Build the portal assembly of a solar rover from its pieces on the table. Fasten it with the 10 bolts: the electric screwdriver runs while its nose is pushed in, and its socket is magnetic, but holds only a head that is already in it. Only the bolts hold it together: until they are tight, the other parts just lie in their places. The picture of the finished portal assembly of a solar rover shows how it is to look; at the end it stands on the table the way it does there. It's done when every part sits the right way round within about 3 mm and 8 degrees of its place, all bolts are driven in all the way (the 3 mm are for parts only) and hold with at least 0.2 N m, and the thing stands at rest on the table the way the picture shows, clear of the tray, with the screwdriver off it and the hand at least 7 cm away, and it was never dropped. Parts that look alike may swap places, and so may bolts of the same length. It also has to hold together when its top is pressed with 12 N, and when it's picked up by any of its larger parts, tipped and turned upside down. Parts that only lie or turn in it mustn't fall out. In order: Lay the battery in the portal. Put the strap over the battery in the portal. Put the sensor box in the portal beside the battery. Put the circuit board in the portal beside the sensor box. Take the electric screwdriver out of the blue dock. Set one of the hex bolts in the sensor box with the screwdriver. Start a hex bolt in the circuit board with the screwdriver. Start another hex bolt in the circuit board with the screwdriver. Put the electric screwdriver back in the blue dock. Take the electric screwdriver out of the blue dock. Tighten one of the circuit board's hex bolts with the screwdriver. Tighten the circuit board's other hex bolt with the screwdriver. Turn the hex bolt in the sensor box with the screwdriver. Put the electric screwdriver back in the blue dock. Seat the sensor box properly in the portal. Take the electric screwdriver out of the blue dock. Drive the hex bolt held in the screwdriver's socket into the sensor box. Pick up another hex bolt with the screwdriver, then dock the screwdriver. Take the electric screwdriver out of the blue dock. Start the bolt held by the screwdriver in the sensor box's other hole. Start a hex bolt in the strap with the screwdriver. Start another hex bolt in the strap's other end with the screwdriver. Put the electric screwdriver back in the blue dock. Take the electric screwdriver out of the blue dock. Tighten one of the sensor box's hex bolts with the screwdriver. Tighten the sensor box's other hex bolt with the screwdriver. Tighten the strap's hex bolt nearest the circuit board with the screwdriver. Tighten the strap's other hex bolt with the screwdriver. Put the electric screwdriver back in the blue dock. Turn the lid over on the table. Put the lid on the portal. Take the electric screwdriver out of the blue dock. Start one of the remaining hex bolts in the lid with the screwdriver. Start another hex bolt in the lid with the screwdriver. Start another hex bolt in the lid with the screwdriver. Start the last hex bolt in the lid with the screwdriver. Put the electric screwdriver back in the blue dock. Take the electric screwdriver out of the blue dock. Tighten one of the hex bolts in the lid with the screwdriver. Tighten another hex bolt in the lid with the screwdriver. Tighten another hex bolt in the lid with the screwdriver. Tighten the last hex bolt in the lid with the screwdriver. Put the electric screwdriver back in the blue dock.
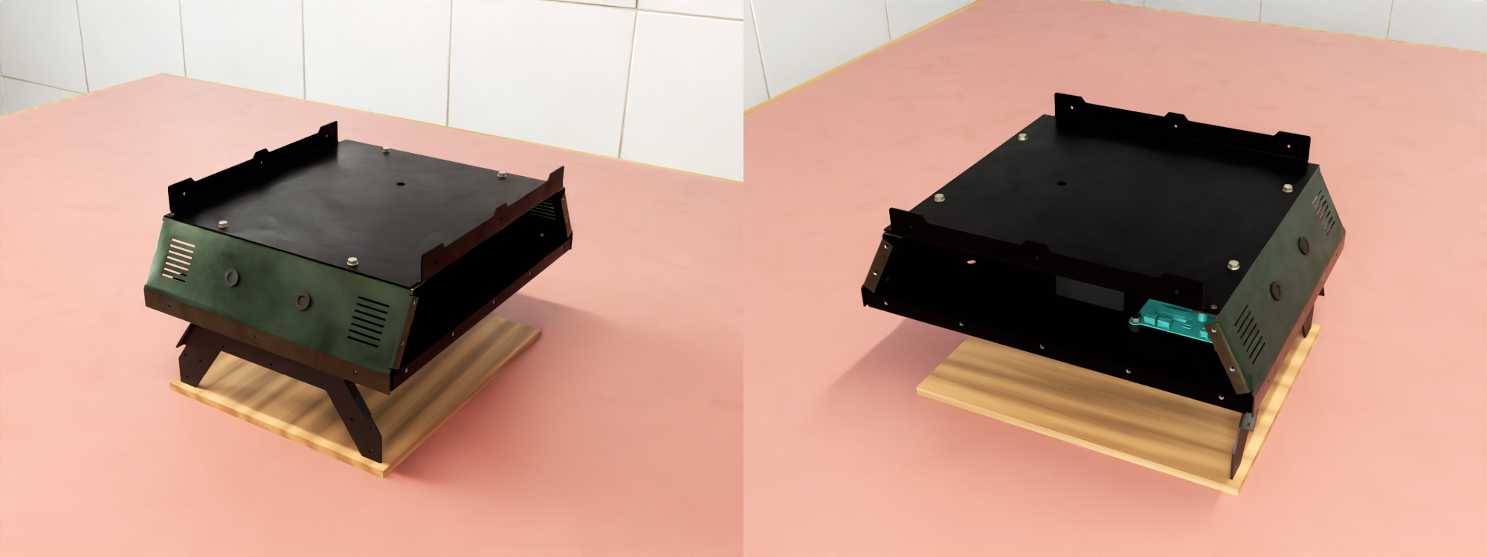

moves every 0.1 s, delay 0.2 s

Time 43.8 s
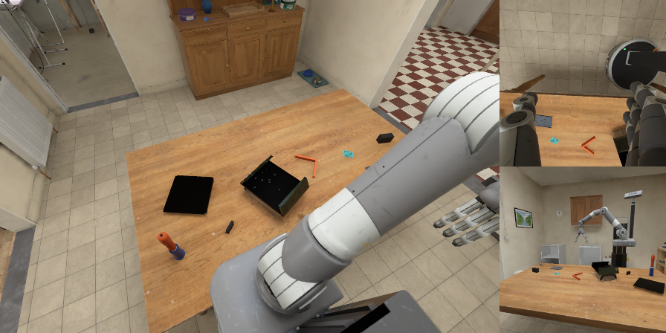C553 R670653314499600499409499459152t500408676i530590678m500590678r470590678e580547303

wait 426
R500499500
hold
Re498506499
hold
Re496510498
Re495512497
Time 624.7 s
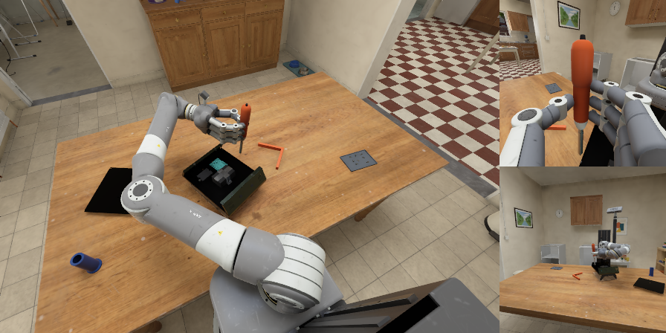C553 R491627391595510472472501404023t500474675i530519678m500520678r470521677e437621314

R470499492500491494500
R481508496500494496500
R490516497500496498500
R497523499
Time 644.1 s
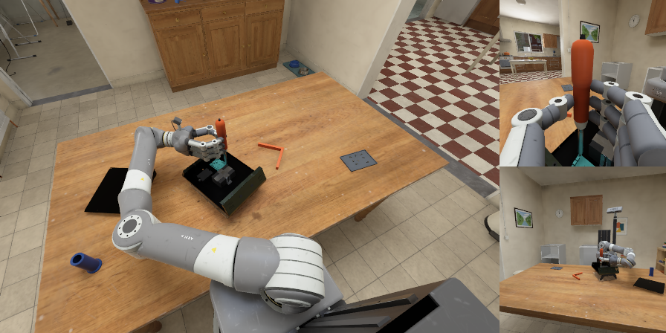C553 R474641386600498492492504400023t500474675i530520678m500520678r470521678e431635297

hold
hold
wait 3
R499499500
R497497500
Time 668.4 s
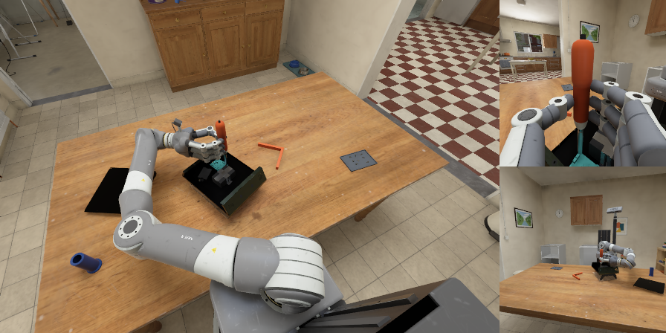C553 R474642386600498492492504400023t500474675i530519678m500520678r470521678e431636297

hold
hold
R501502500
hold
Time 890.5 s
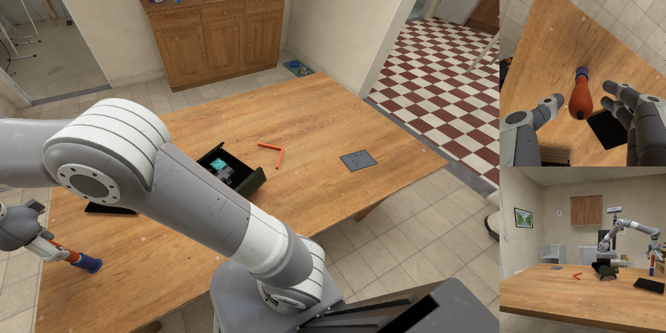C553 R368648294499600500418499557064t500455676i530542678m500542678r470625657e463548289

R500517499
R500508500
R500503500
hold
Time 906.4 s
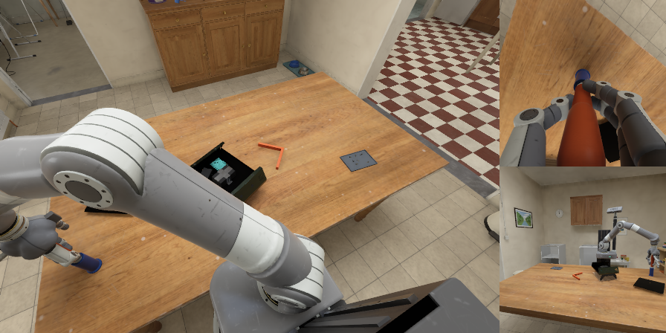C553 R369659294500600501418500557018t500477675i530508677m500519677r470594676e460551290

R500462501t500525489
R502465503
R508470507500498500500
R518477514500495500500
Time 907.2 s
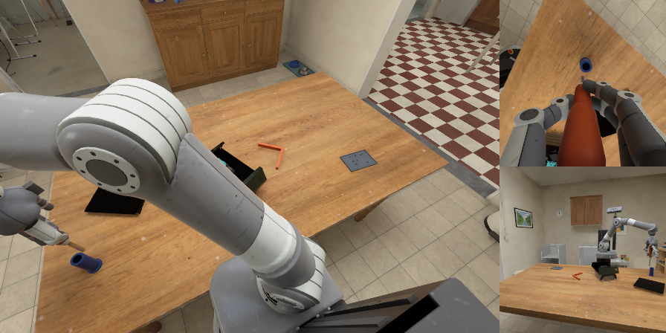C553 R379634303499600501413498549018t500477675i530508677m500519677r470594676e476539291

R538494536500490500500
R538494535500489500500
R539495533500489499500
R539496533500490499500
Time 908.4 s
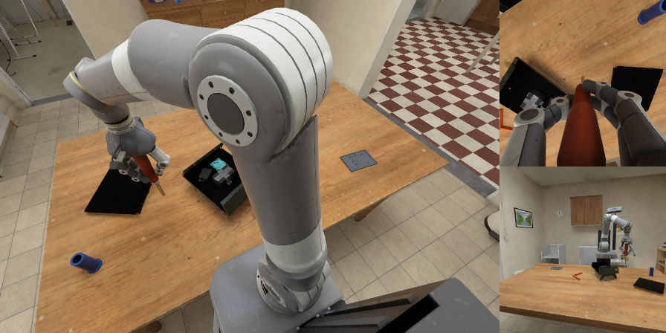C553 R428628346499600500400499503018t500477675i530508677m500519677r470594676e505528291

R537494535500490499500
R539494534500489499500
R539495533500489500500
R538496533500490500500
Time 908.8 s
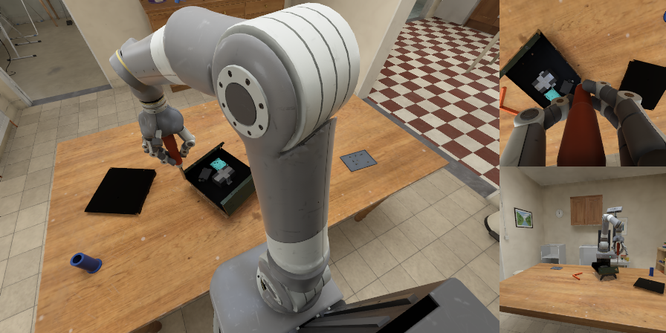C553 R444625361499600500401499487018t500477675i530508677m500519677r470594676e510527292

R540496534500490499500
R539496534500490499500
R535497533500490500500
R528501527500491500500
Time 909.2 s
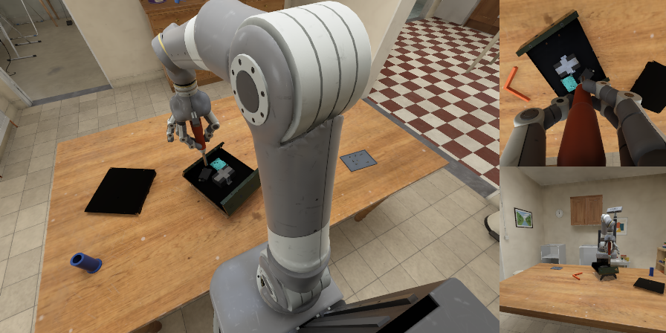C553 R462624376499600499404499471018t500477675i530508677m500519677r470594676e512528296

R520508517501494499500
R512516509501497499500i500486494
R505523504m500476489
R501525502
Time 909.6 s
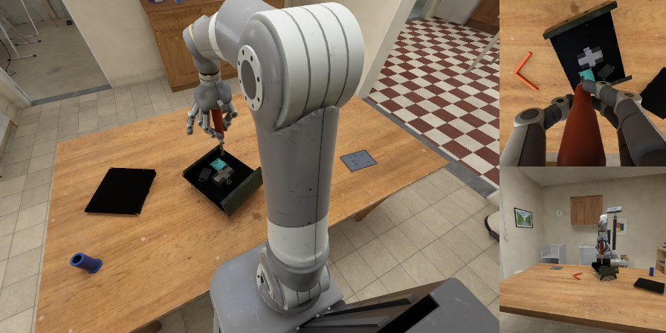C553 R474625388499600499409499459018t500477675i530508677m500519677r470594676e513529301

R500520501500500500500
R500511500
hold
R500500499
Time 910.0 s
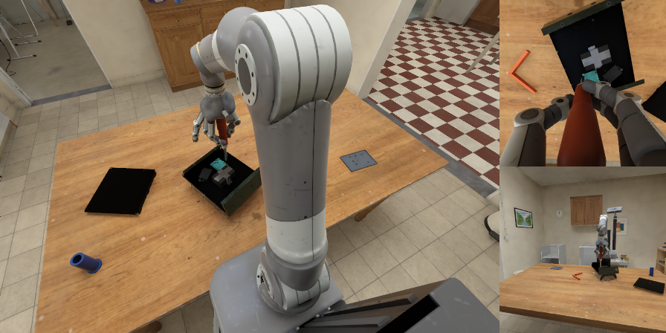C553 R476635389500600499409499458018t500477675i530507678m500519677r470594676e512530305

hold
hold
hold
hold
hold
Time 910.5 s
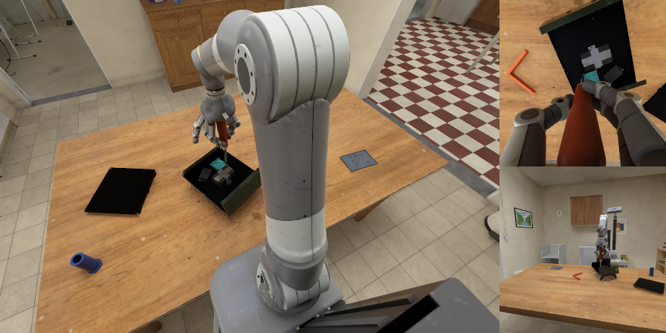C553 R476637389499600499409499458018t500477675i530507678m500519677r470594676e512530305

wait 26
Ri500487494
hold
hold
hold
hold
hold
R500502499
R500507498
R500509498
R500507499501500500500
R500505500
R500503500
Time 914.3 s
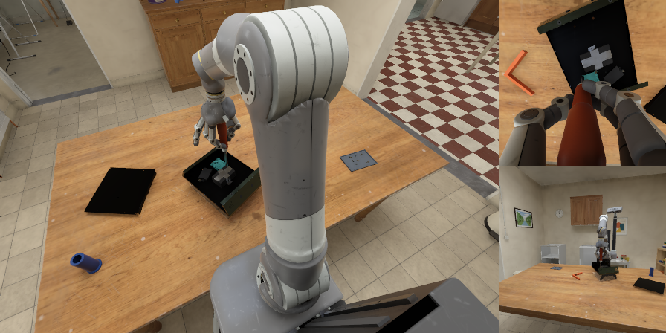C553 R476640389500600499409499458018t500477675i530507678m500519677r470594676e512531306

R500502500
R500501500
R500502499
R501503499
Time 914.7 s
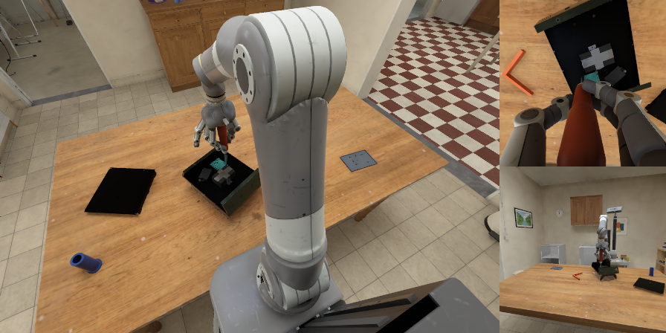C553 R476642389499600500409500458018t500477675i530507678m500519677r470594676e512531306

hold
R500503500m500475489
hold
R500503500
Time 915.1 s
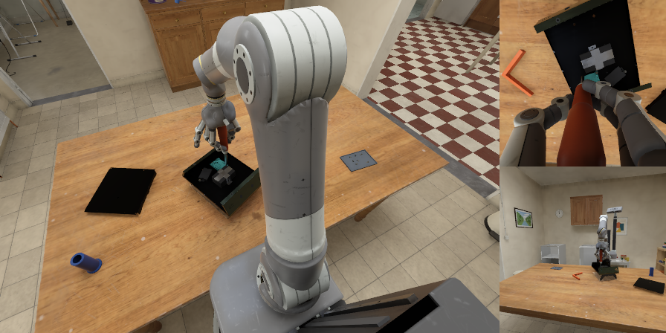C553 R476642389499600500409500458018t500477675i530507678m500519677r470594676e512531306

hold
R500503499
R501503499
R501503500
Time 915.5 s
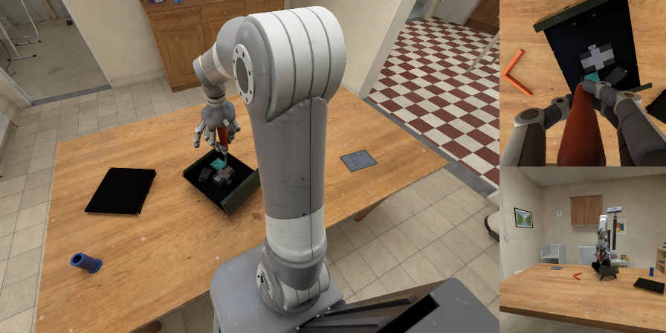C553 R476642389499600500409499458018t500477675i530507678m500519677r470594676e512531306

hold
R501503500
hold
hold
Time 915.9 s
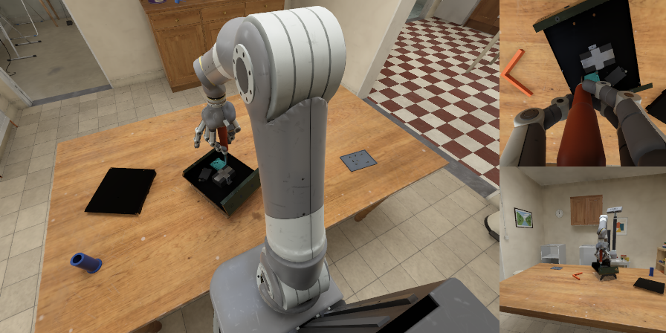C553 R476643389499600500409499458018t500477675i530507678m500519677r470594676e512531307

hold
hold
hold
hold
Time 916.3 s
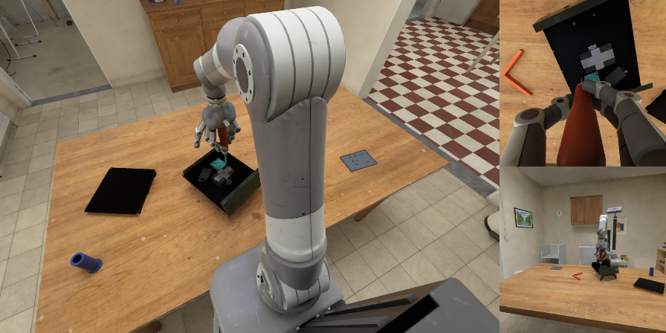C553 R476643389499600500409499458018t500477675i530507678m500519677r470594676e512531307

hold
hold
hold
hold
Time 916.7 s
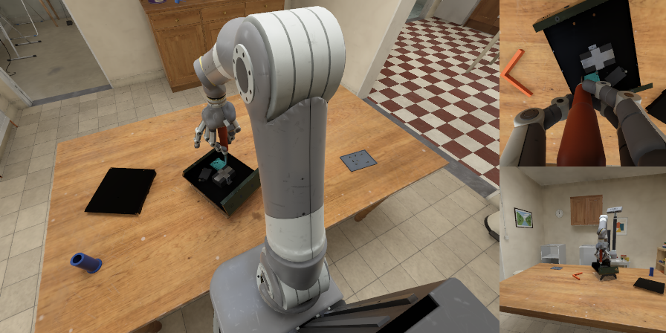C553 R476643389499600500409499458018t500477675i530507678m500519677r470594676e512531307

hold
hold
R500503500
hold
hold
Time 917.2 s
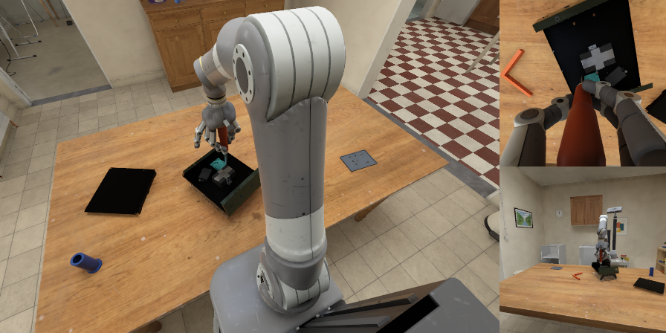C553 R476643389499600500409499458018t500477675i530507678m500519677r470594676e512531307

hold
Rm500475488
hold
hold
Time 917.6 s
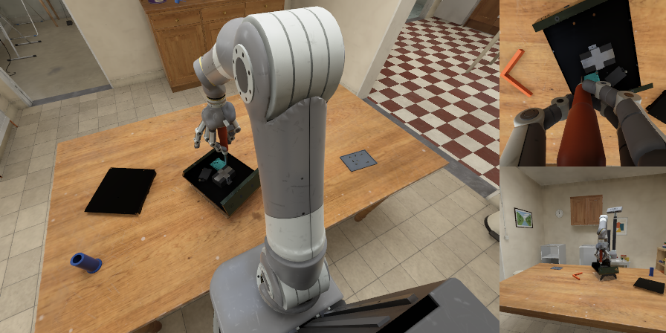C553 R476643389499600500409499458018t500477675i530507677m500519677r470594676e512531307

hold
hold
R501502499
hold
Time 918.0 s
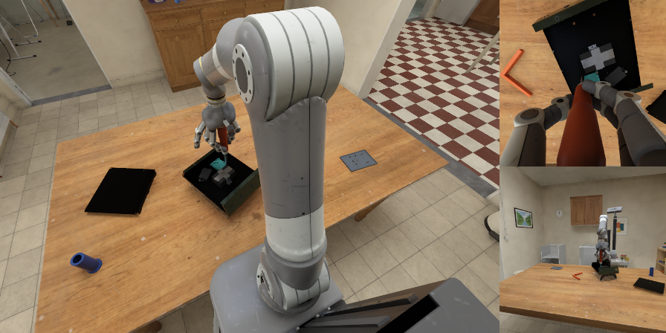C553 R476643389499600500410499457018t500478675i530507677m500519677r470594676e512531307

hold
hold
hold
hold
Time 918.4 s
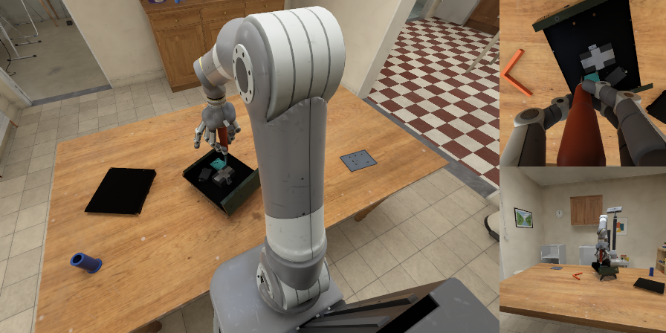C553 R476643389499600500409499458018t500477675i530507677m500519677r470594676e512531307

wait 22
Ri500488495
hold
hold
hold
hold
hold
hold
R501501500
R500498500
R500495500
R500492499i500488494
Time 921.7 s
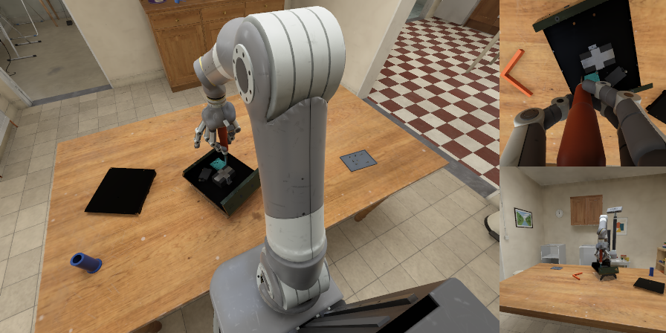C553 R476643389499600500409499458018t500477675i530507678m500519677r470594676e512531307

R500486499
R500480499
R498480496
R491485488
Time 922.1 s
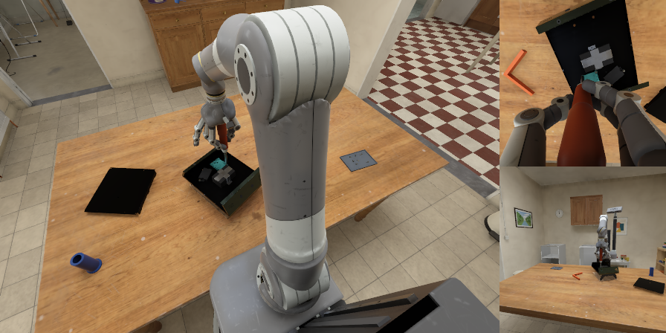C553 R476639389499600500409499458018t500477675i530507677m500519677r470594676e512530305

R484492482
R483499482
R487504487
R493507494499500500500
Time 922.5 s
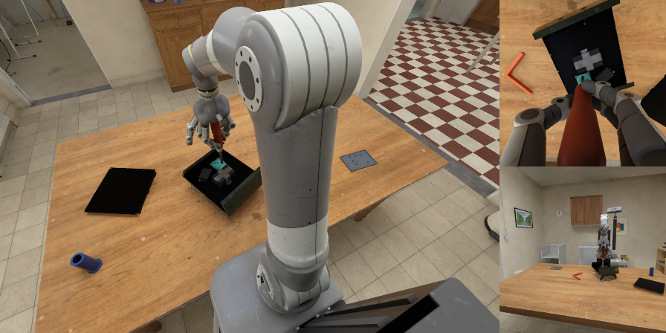C553 R470634382500600500409500458018t500477675i530507677m500519677r470594676e513529300

R498507499
R500504500
hold
hold
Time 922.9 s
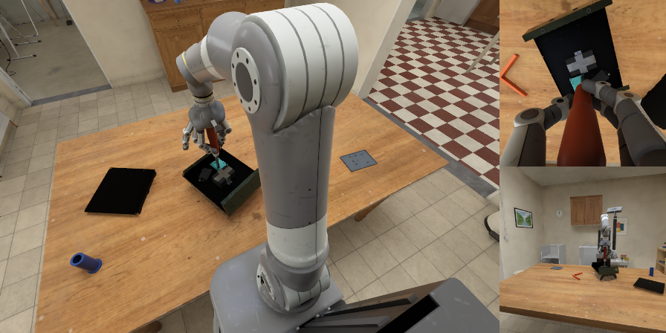C553 R468637381500600500409500458018t500477675i530507677m500519677r470594676e512529300

hold
hold
hold
hold
hold
Rm500474488
hold
hold
hold
hold
hold
hold
hold
hold
hold
hold
hold
hold
hold
hold
hold
Ri500488495
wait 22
R500502500
R500507500
R500509499
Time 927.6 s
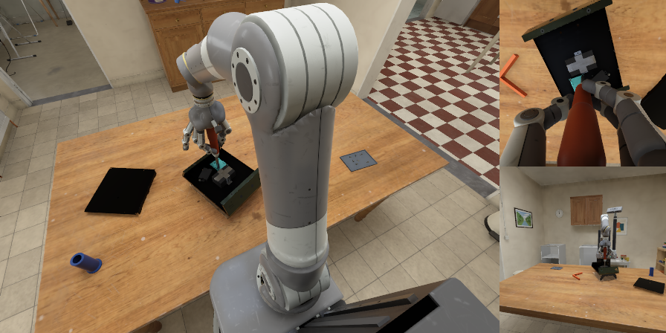C553 R468637381499600500409499458018t500477675i530507678m500519677r470594676e512529300

R500507499
R501504499
R501502500
R501502500
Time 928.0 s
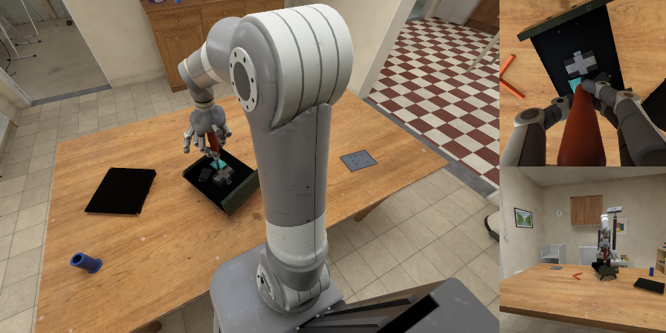C553 R468641380500600500409499458018t500477675i530507678m500519677r470594676e511529302

R500502500
R500503500
R500504500
hold
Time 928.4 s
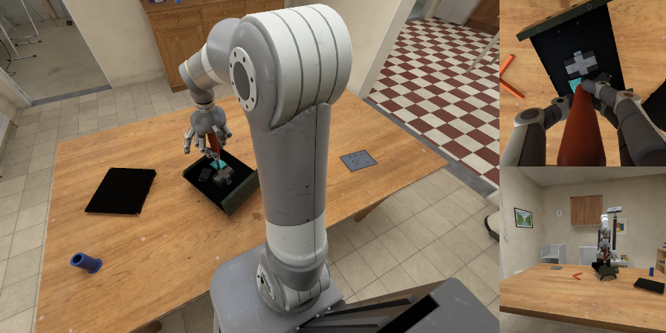C553 R468642381499600500409499458018t500477675i530507678m500519677r470594676e511529302

R500503499
R500504500
R500504499500500499500
hold
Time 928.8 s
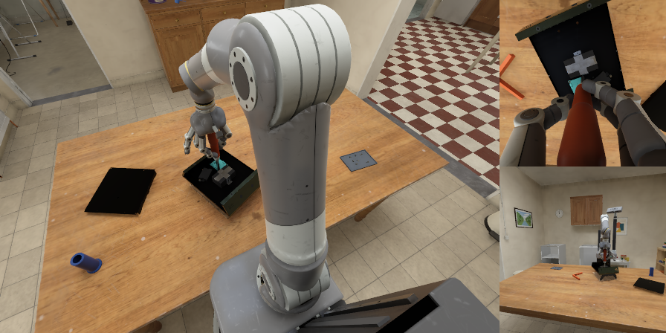C553 R468642381499600500409499458018t500477675i530507678m500519677r470594676e511529302

R500503499
R501503499
R501504499
hold
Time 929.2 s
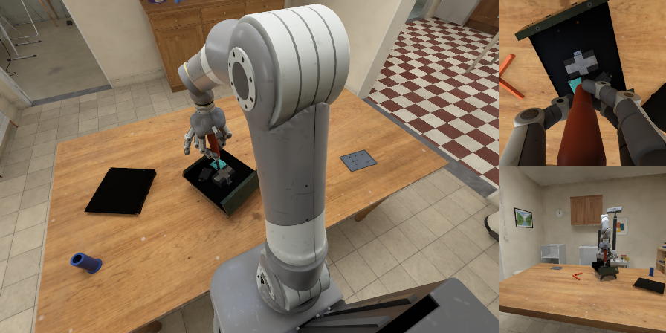C553 R468642381500600500409500458018t500477675i530507678m500519677r470594676e511530302

R501503499
hold
hold
hold
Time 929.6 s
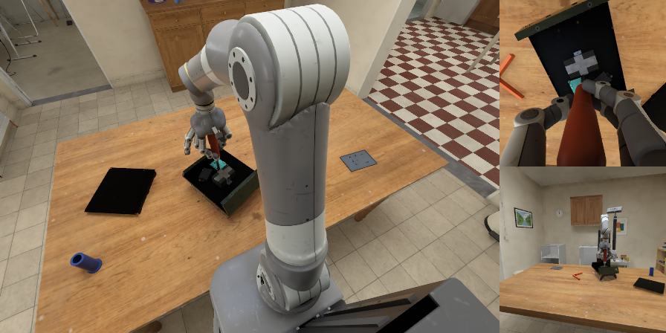C553 R468643380500600500409500458018t500477675i530507678m500519677r470594676e511530302

R501503499
hold
hold
Rm500474487
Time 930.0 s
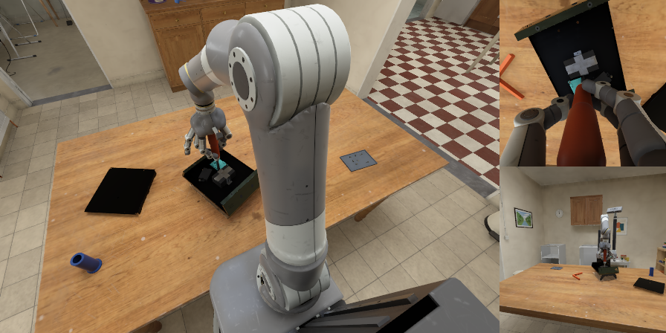C553 R468643380500600500409500458018t500477675i530507678m500519677r470594676e511529302

hold
hold
hold
hold
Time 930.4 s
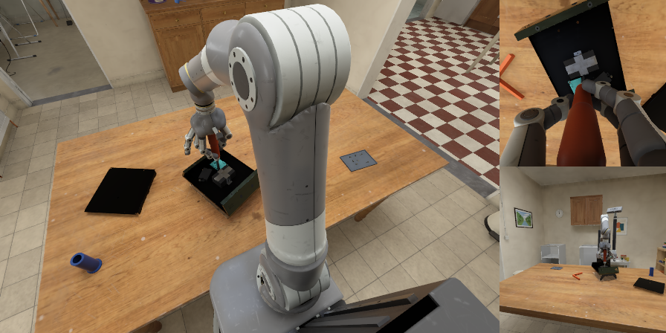C553 R468643380500600500409500458018t500477675i530507678m500519677r470594676e511529302

hold
hold
R501503500
hold
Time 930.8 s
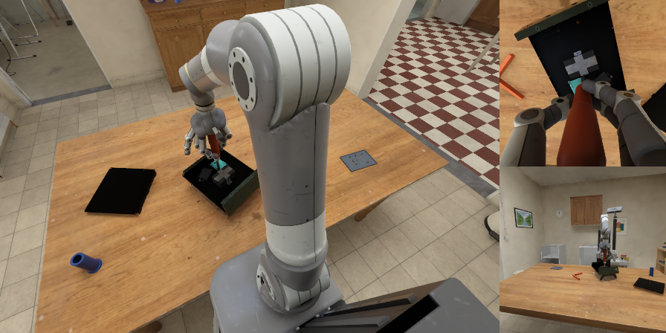C553 R468643380500600500409500458018t500477675i530507678m500519677r470594676e511529302

hold
R501503499
hold
hold
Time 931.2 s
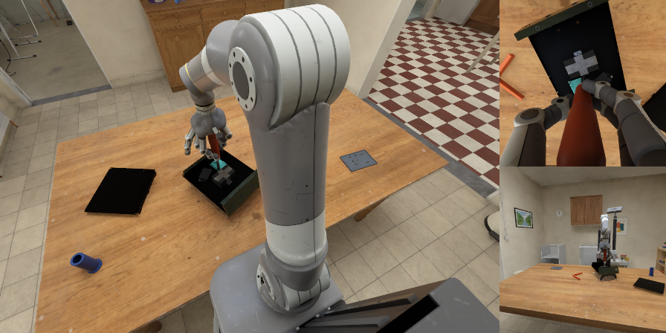C553 R468643381500600500409500458018t500478675i530507678m500519677r470594676e511530302

hold
hold
hold
hold
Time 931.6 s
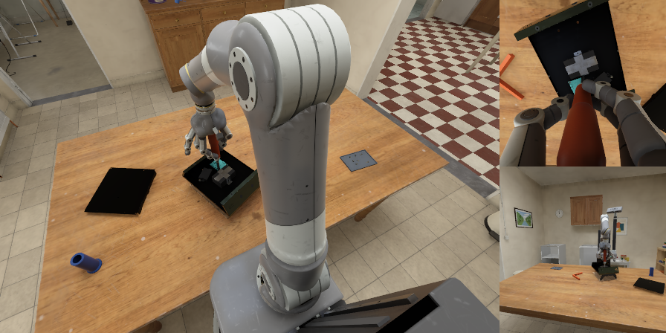C553 R468643380500600500409500458018t500478675i530507678m500519677r470594676e511529302

hold
hold
hold
R500503500
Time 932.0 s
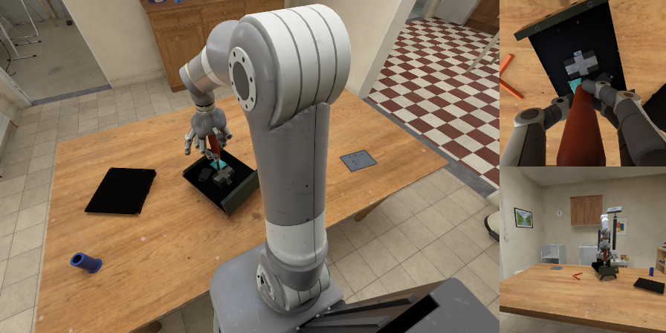C553 R468643380500600500409500458018t500478675i530507678m500519677r470594676e511530302

hold
hold
hold
hold
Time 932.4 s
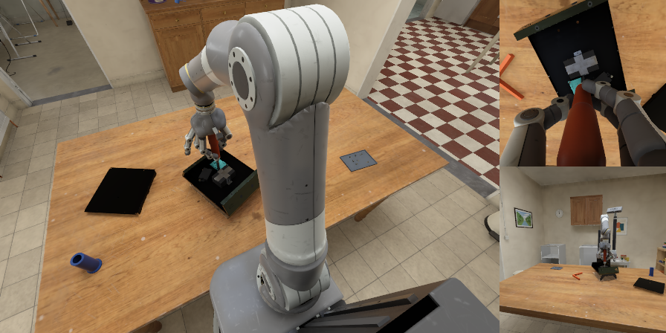C553 R468643381500600500409500458018t500478675i530507678m500519677r470594676e511530303

Rt500524490
Rm500474488
hold
hold
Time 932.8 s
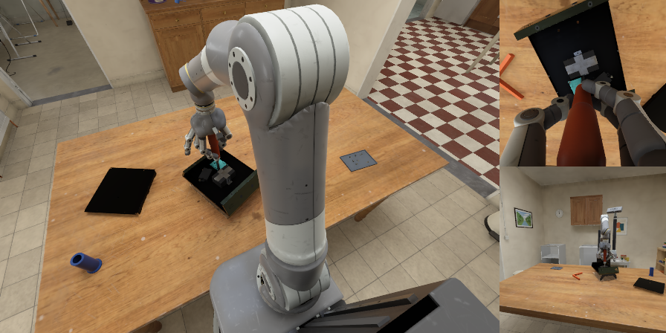C553 R468643381500600500410500457018t500478675i530507678m500519677r470594676e511530303

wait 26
Ri500488494
hold
hold
hold
hold
hold
hold
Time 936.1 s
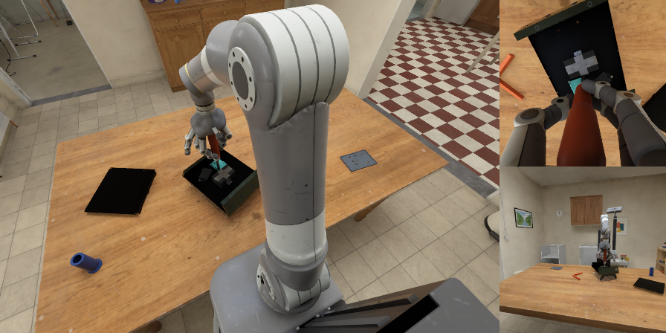C553 R468643381500600500409500458018t500478675i530507677m500519677r470594676e511530303

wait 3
R501500500
R501496500
R501492500
R501487499
R500480498
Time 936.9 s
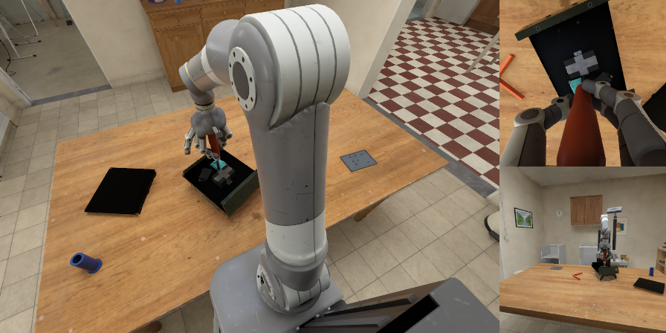C553 R468642380500600500409500458018t500478675i530507678m500519677r470594676e511529302

R496477498
R485483493
R475492485
R468497481
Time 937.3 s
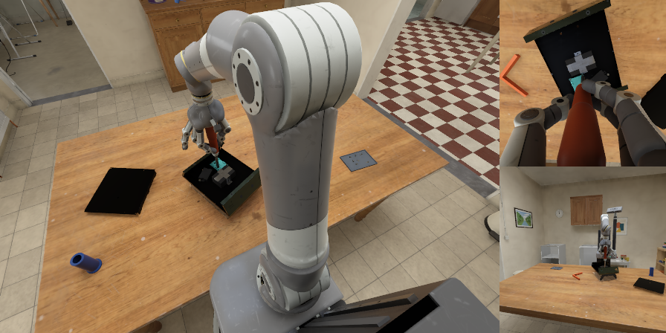C553 R467634380500600500409500458018t500477675i530507677m500519677r470594676e512529299

R467499480
R473504484
R482508489
R491509495
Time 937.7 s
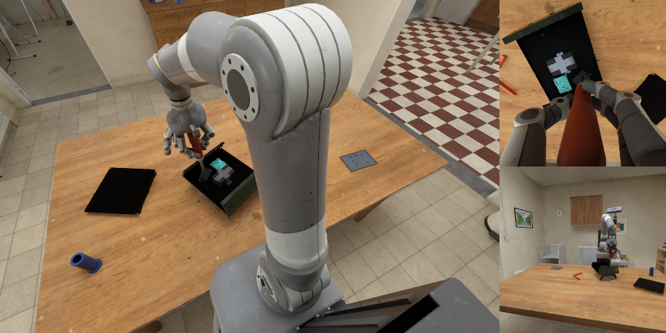C553 R453634371500600500409500458018t500478675i530507678m500519677r470594676e510528298

R496509498
R499505500
R501501500
hold
